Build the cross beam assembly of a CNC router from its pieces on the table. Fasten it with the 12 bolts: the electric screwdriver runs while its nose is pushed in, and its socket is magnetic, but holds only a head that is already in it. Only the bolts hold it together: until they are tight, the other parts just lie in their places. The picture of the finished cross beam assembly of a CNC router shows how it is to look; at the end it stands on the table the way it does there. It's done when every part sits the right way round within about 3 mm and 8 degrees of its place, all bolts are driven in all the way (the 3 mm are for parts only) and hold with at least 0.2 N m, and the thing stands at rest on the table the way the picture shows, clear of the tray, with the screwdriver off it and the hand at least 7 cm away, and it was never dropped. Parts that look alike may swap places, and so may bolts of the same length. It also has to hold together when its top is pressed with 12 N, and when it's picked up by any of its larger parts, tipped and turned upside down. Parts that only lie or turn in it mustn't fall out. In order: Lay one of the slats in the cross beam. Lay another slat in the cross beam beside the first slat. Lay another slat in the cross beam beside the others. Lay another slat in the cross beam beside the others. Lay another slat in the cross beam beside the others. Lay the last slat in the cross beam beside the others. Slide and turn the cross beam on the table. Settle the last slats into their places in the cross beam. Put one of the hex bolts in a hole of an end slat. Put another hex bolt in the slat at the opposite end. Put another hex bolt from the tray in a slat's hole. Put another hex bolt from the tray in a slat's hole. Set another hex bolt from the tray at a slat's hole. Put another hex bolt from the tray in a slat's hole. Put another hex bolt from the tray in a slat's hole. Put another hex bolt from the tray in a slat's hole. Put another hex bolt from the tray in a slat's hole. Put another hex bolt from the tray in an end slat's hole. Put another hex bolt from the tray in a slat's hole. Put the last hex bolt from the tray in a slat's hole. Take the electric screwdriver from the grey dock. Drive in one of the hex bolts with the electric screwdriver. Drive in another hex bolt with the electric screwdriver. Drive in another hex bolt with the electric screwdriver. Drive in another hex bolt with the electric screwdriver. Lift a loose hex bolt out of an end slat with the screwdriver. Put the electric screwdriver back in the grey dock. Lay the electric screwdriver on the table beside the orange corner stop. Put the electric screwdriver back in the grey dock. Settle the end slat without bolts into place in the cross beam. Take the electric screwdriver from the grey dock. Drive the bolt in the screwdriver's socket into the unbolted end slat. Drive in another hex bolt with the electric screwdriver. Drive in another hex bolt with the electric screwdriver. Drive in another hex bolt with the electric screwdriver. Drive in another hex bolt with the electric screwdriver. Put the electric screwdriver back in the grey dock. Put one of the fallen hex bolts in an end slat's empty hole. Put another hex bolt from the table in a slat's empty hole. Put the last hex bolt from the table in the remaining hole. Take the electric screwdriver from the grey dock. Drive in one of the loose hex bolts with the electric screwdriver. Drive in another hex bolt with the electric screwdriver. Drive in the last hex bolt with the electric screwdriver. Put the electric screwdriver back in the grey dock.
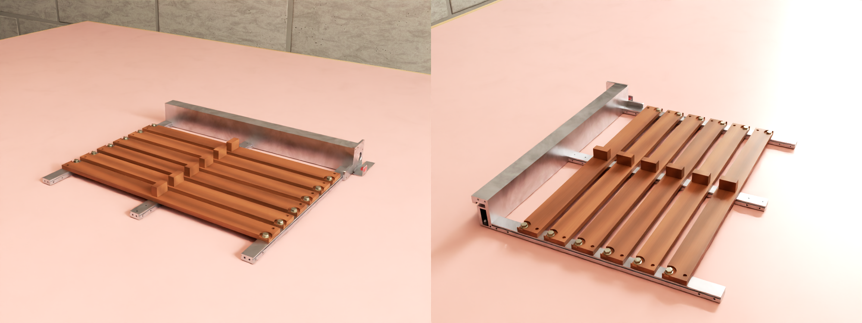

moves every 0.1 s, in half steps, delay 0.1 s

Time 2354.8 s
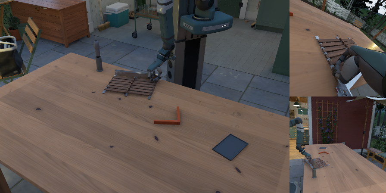C534 R515711615507597477406498466000t518539606i519551608m507545563e532574637

R500506500
hold
hold
hold
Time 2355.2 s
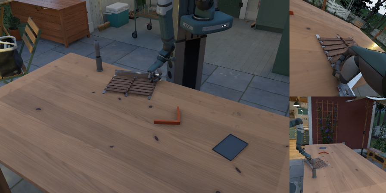C534 R515713615507597476406498465000t518539606i519551608m507545563e531575636

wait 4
Rt500503499i501497498
Rt500501500i500499500
Rt500498500i500502500
Rt500495500i499504500
R500502500t500494500i499505500
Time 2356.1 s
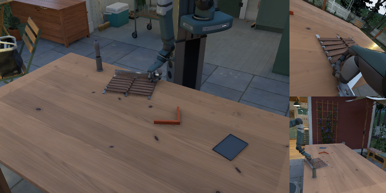C534 R515713615507597476406498465000t518539606i519551608m507545563e531575636

Rt500498500i499506500m500499505
R500500500m500499506
Rm499500507
Rm500500503
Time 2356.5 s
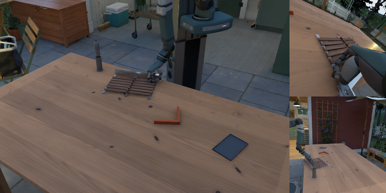C534 R515713615507597476406498465001t518535606i518558608m507543567e531575636

Rm500500502
Rm500500502
hold
R500498500m500500502
R500494500m500500502
R500492500m500500502
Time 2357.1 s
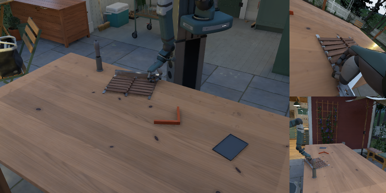C534 R515713615507597476406498465001t518535606i518559608m506543572e531575636

R498490501m500500502
R495492507500502500500t500504500i501494500
R493496517500504500500
R493500520500506500500i501494499
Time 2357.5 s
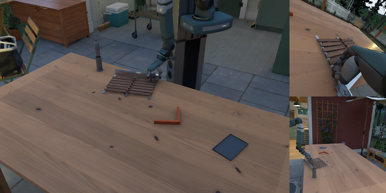C534 R514711616506597477406498466000t518536606i518558608m507543574e532573637

R493506517500506500500t500502500i500496499
R496506514t500503500
Rt500503500
Rt500500499i500499500
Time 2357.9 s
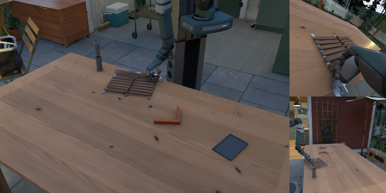C534 R513712619506597476405498470000t518539607i519552608m507543574e530574639

Rt500501499i501497499m500500499
Rm500500497
hold
Rm500500497
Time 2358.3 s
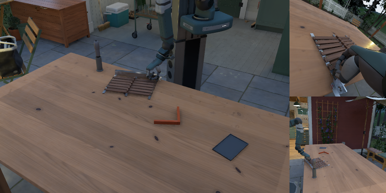C534 R513712620505597476405498470000t518540606i520551608m507543573e530574640

hold
hold
Rm500500499
hold
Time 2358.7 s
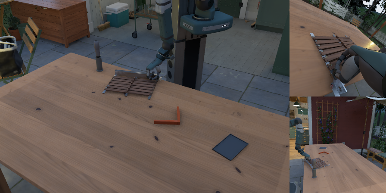C534 R513712620505597476405498470000t518540606i520551608m507543570e530574640

hold
hold
hold
hold
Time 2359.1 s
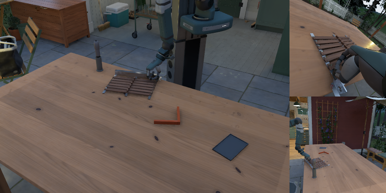C534 R513712620505597476405498470000t518540606i520551608m507543569e530574640

hold
hold
hold
hold
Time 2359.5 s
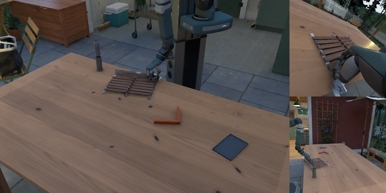C534 R513712620505597476405498470000t518540606i520551608m507543569e530574640

hold
hold
hold
hold
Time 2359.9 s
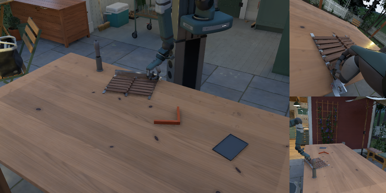C534 R513712620505597476405498470000t518540606i520551608m507543569e530574640

hold
hold
hold
hold
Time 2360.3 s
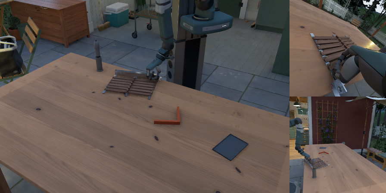C534 R513712620505597476405498470000t518540606i520551608m507543569e530574640

hold
hold
hold
hold
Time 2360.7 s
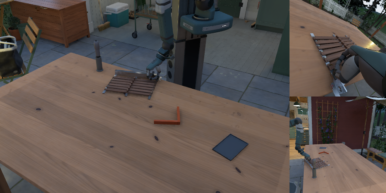C534 R513712620505597476405498470000t518540606i520551608m507543569e530574640

hold
hold
hold
hold
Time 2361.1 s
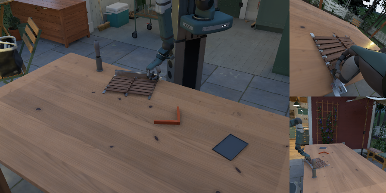C534 R513712620505597476405498470000t518540606i520551608m507543569e530574640

hold
hold
hold
hold
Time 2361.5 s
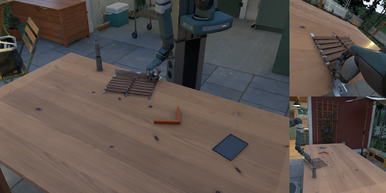C534 R513712620505597476405498470000t518540606i520551608m507543569e530574640

hold
hold
hold
hold
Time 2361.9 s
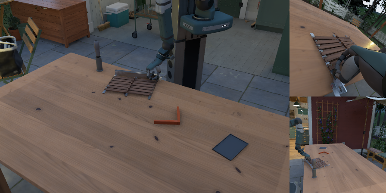C534 R513712620505597476405498470000t518540606i520551608m507543569e530574640

hold
hold
hold
hold
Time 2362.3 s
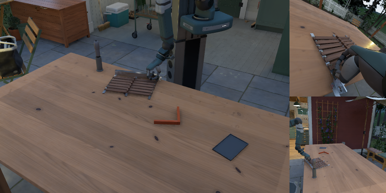C534 R513712620505597476405498470000t518540606i520551608m507543569e530574640

hold
hold
hold
hold
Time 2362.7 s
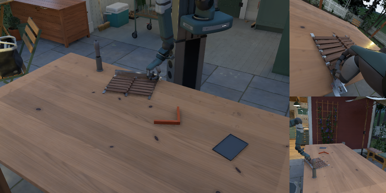C534 R513712620505597476405498470000t518540606i520551608m507543569e530574640

R499502498
R499502494
R499502494
R500500496
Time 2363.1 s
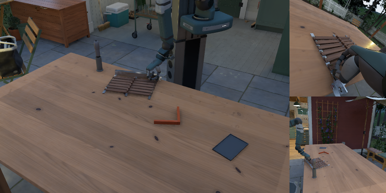C534 R513712619506597476405498469000t518540606i520551608m507543569e530574639

hold
R502500499500500500500
hold
hold
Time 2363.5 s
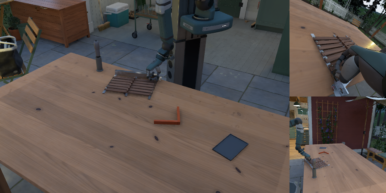C534 R513712619506597476405498469000t518540606i520551608m507543569e530575639

hold
hold
hold
hold
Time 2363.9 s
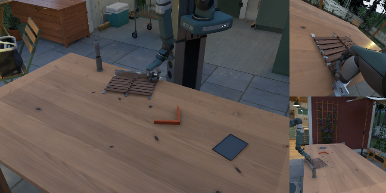C534 R513712619506597476405498469000t518540606i520551608m507543569e530575639

hold
R500502500
R500504500
R500506500
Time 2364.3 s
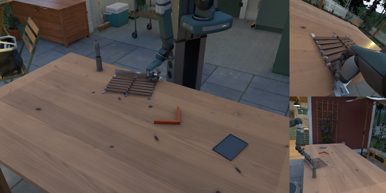C534 R513712619506597476405498469000t518540606i520551608m507543569e530575639

hold
R501504497
R500502496500498500500
R502500495
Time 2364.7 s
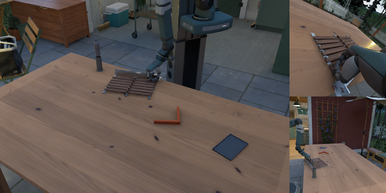C534 R513713618506597476405498469000t518540606i520551608m507543569e530576639

R503500496
R503500496500498500500
R503498496
R503498496
